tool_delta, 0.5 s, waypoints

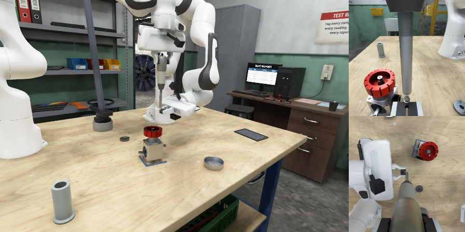R -46 21 807, 0 100 0, -75 0 -66, 37. L -35 223 819, -74 16 -65, -66 0 75, 2. Camera 389, 1 28 96, 100 -5 0

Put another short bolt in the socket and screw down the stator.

R500500499500500500463 L506500505500500500502
